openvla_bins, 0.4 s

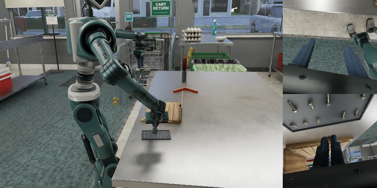R 73 159 1356, -2 45 89, -100 4 -5, 6. L -5 -207 1890, 2 95 31, -31 30 -90, 56. Base. Camera 631, -2 -95 -32

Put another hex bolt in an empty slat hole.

148 113 149 82 107 115 0 128 128 128 128 128 128 130 128 128 128
